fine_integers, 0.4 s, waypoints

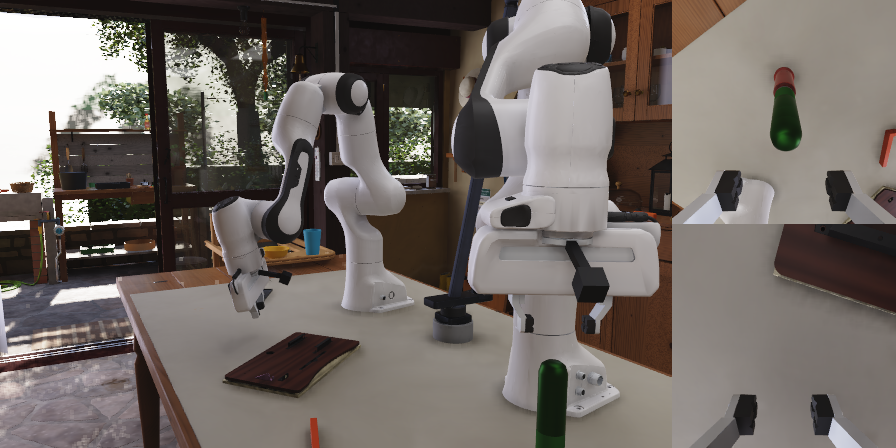R 443 -213 80, -26 0 -97, 54 83 -15, 37. L 367 681 285, 1 0 -100, 87 -50 1, 58. Camera 863 1145 487, -42 -90 -14, -90 43 -1
44304,-21290,7990,-8395,-27645,1152,3700,36674,68087,28500,27146,15671,41,5775

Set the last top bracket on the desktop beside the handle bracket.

39755,-36930,7790,-5890,-26710,1320,3700,36679,68080,28511,27154,15676,45,5775
